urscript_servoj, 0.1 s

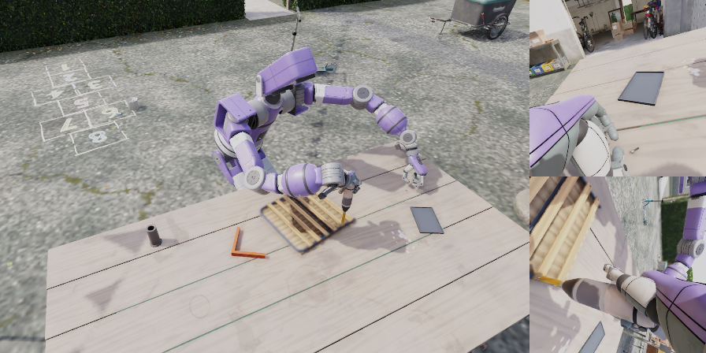R joints 102 27 -42 71 96 -84 -121, 653 -66 197, 64 43 -64, -68 71 -20, 0, tips 72 92 79, 21 34 81, 4 36 71, -12 43 47. L joints 127 43 -128 52 -33 30 162, 697 324 28, -2 -31 -95, -100 7 0, 4, tips 18 -33 106, 18 -61 108, 6 -43 74, -10 -40 66. Torso joints 319. Base. Camera 1062 -961 1063, -55 53 -64, 70 72 -1
servoj([1.7828, 0.4693, -0.7255, 1.2390, 1.6756, -1.4575, -2.1038]) # right
rq_move(255) # right
set_thumb([0.072, 0.092, 0.079]) # right
set_index([0.021, 0.034, 0.081]) # right
set_middle([0.004, 0.036, 0.071]) # right
set_ring([-0.012, 0.043, 0.047]) # right
servoj([2.2132, 0.7496, -2.2255, 0.9002, -0.5720, 0.5300, 2.8217]) # left
rq_move(245) # left
set_thumb([0.018, -0.033, 0.106]) # left
set_index([0.018, -0.061, 0.108]) # left
set_middle([0.006, -0.043, 0.074]) # left
set_ring([-0.010, -0.040, 0.066]) # left
set_torso([0.319])
set_base([0.000, 0.000, 0.0000])

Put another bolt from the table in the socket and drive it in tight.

servoj([1.7859, 0.4722, -0.7244, 1.2422, 1.6769, -1.4624, -2.1000]) # right
set_thumb([0.065, 0.095, 0.081]) # right
set_index([0.021, 0.032, 0.074]) # right
set_middle([0.005, 0.037, 0.064]) # right
set_ring([-0.013, 0.045, 0.046]) # right
servoj([2.2143, 0.7510, -2.2263, 0.9030, -0.5727, 0.5285, 2.8223]) # left
set_thumb([0.018, -0.034, 0.106]) # left
set_middle([0.006, -0.043, 0.075]) # left
